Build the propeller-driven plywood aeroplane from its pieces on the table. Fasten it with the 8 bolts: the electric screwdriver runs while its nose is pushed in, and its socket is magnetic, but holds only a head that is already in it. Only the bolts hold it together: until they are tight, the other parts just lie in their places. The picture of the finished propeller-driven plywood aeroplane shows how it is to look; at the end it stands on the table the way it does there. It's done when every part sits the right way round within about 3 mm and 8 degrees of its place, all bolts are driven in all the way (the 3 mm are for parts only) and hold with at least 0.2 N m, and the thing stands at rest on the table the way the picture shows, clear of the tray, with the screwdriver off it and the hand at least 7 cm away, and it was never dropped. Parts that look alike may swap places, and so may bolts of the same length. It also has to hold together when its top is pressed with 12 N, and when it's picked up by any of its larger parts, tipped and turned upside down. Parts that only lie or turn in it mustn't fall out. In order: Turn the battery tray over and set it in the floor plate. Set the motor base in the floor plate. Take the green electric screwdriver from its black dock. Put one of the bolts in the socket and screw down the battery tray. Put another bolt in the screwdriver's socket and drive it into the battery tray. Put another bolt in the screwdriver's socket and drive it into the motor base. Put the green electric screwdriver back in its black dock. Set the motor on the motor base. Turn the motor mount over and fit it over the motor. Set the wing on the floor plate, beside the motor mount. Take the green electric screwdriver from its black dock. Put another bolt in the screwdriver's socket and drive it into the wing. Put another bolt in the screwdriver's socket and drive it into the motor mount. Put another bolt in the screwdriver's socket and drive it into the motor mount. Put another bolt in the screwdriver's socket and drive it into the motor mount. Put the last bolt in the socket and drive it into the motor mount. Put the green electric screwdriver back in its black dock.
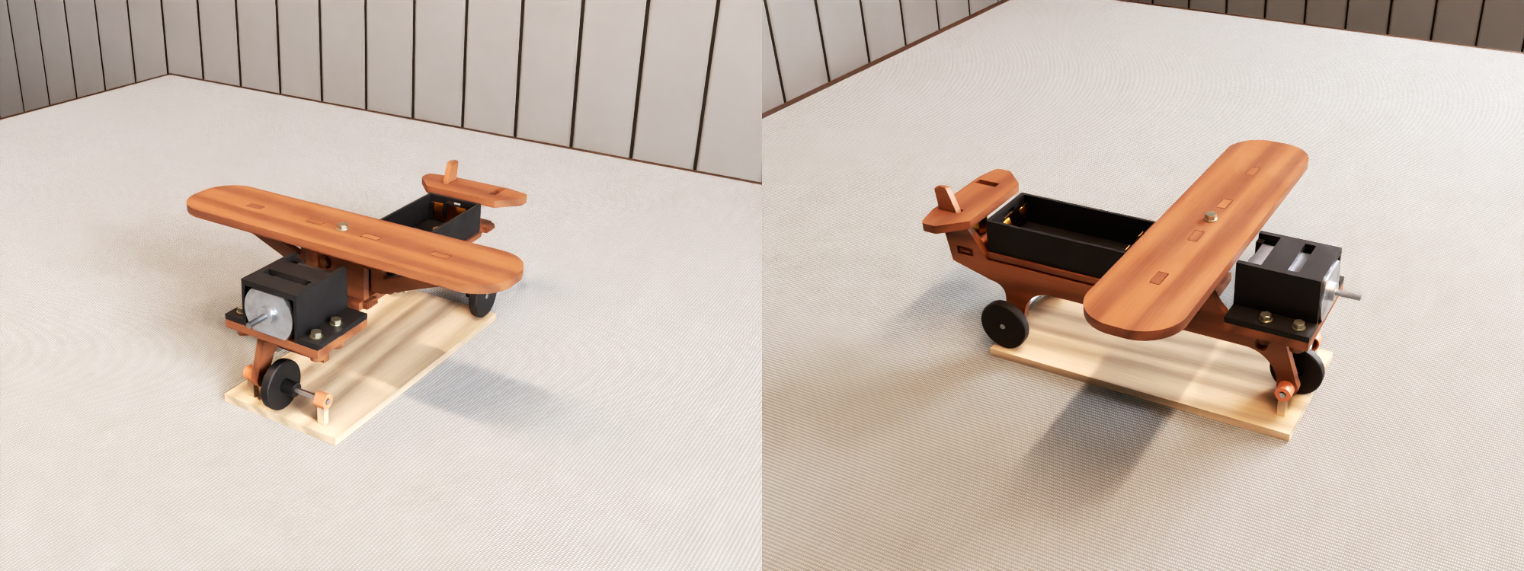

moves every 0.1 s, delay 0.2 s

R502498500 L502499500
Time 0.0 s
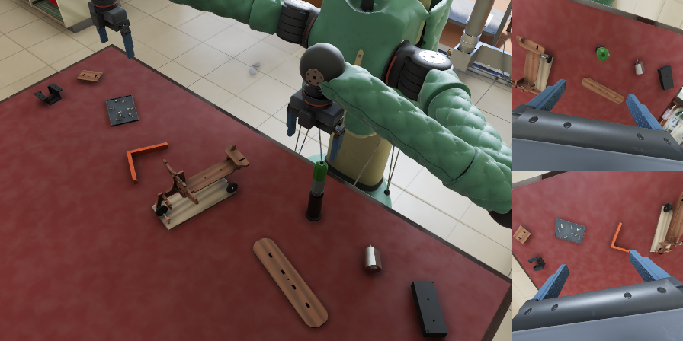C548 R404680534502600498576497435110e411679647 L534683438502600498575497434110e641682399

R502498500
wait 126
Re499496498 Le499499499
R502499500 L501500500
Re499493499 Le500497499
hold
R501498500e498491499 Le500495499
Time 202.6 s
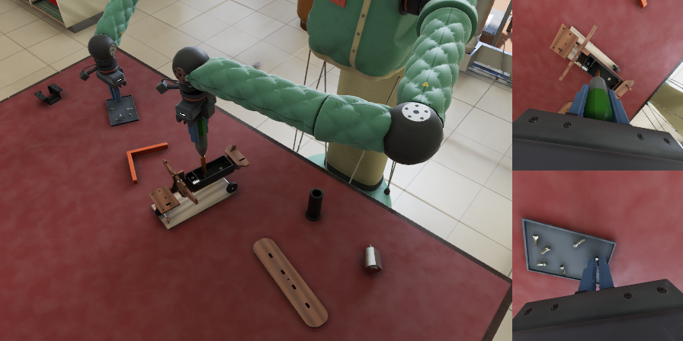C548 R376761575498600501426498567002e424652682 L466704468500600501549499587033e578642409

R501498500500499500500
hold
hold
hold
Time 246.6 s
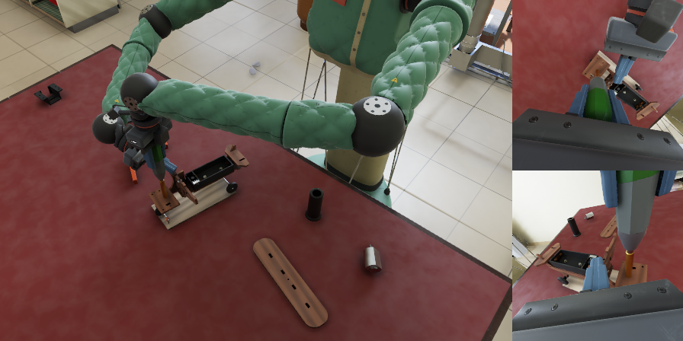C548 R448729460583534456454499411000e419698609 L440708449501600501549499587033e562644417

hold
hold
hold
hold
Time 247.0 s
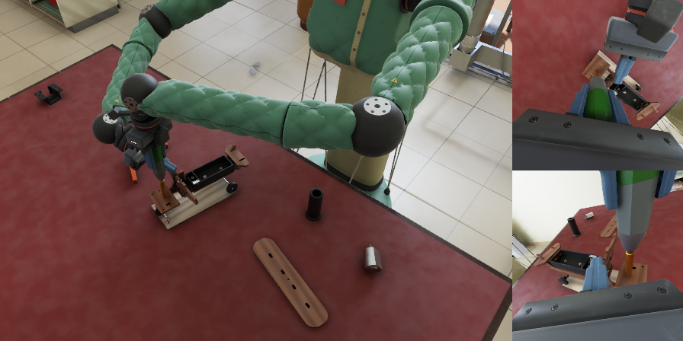C548 R448729461583534456454499411000e419698609 L440708449501600501549498587033e562644417

hold
hold
hold
L502502500
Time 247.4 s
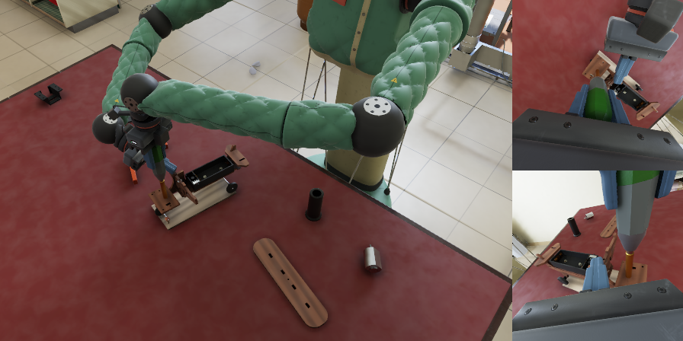C548 R448729461583534456454499411000e419698609 L440708449501600501549498587033e562644417

hold
L502502501
hold
L502502501
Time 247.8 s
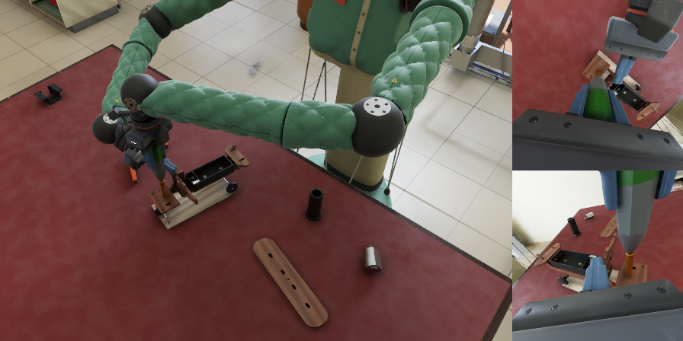C548 R448729461583534456454499411000e419698609 L440709449501600502549498587033e562645417

hold
hold
hold
L502503501
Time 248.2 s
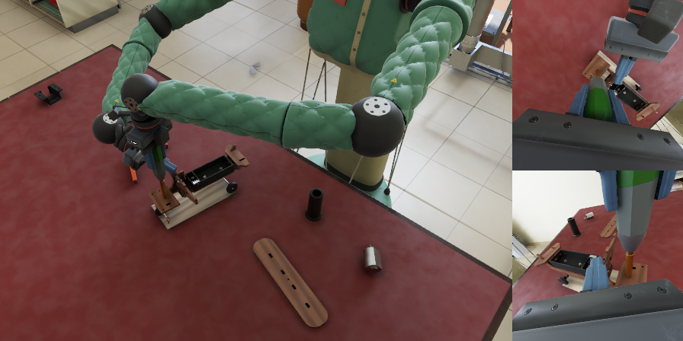C548 R448729460583534456454499411000e419698609 L440709449501600501549499587033e562645417

hold
hold
hold
hold
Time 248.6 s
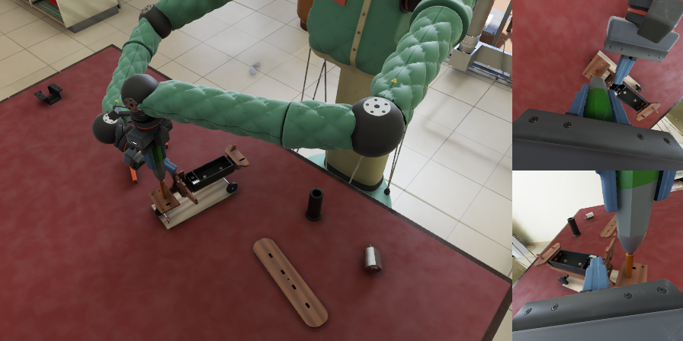C548 R448729460583534456454499411000e419698609 L440709449501600501549499587033e562645417

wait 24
R501499500
L502501500
R501500500
L501500500
L501499501
R501500500 L502498501
L502497501
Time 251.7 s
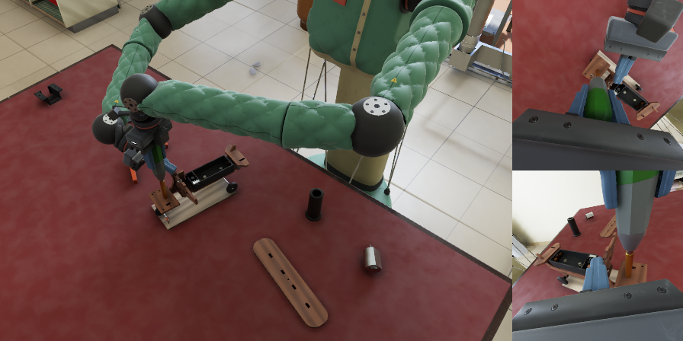C548 R448729460583534456454498411000e419698609 L440708449501600501549498587033e562645417

L501495501
R501499500 L501492501
R501498501 L502489501
R502495502 L505485501
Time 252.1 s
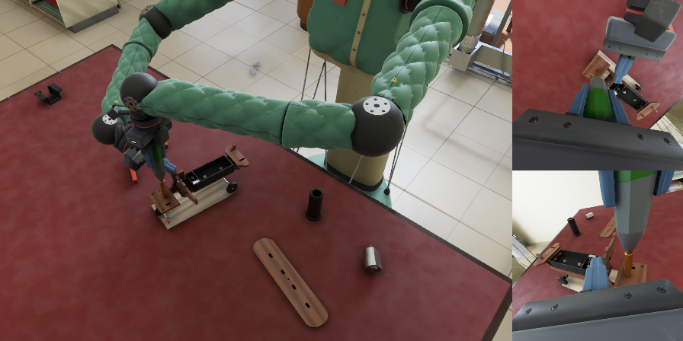C548 R448729460583533456454499411000e419699609 L440708449501600501549498587033e562644417

R502490502 L510483500
R498487504501500501514 L514479498
R492488508502500503507 L517475497
R485491514503500504511 L520475498500499500500
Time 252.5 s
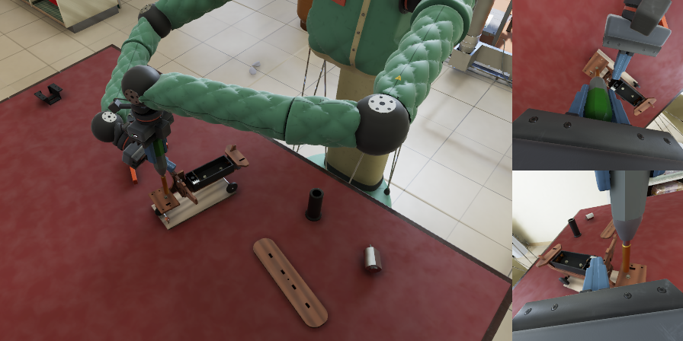C548 R447727461583534456454499411000e419698610 L442702449501600501549499587033e564642416

R476496521503500505500e494486507 L524476500
R470500526504500506510 L527479500
R468502528505501507500 L530486501
R470503528505501507508 L533494501
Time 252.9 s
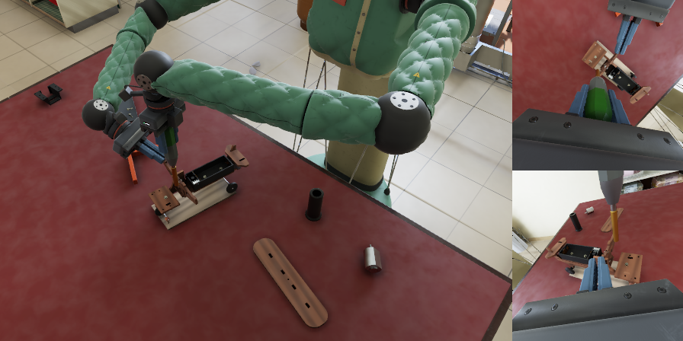C548 R439725468581541458454500411014e416692615 L451692448500600501549499587033e571637412

R469503530505501508500 L535497500
R470503530505500508507 L534498499500499500500
R470504531505500507500 L535498499
R471504529505501507508 L534498499
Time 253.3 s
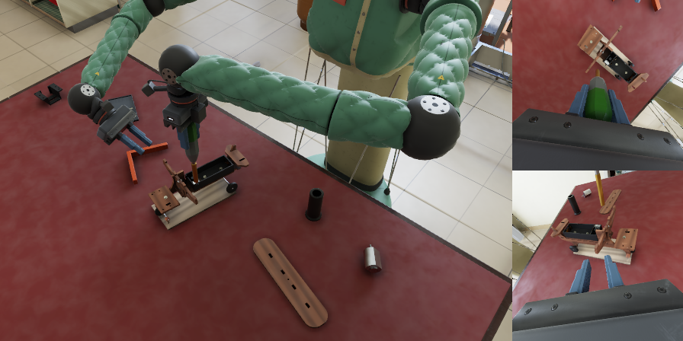C548 R424727481575553460452501412033e414685624 L465690448500600501548499587033e583636407

R469503530506501507500e496487508 L535499499501499499500
R468502529505501508507 L536500500e525502493
R467502529505501508500 L537500500
R468502530505501507507 L536498500
